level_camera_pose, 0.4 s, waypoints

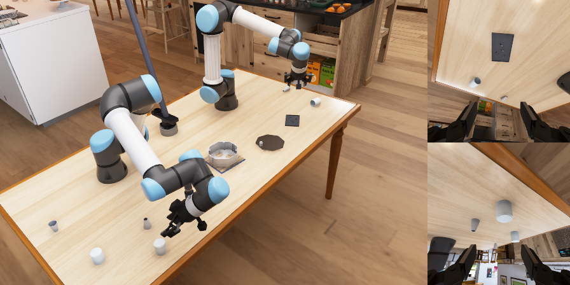R -237 958 864, -70 70 14, -19 1 -98, 72. L 374 854 1699, 8 85 52, -99 0 15, 69. Camera 1093, -4 58 82, 100 8 0
R441739466430570514481501402072 L594713675508585552401500515069

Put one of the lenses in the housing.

R440756464419559506493500400066 L606723690527576560408501540069
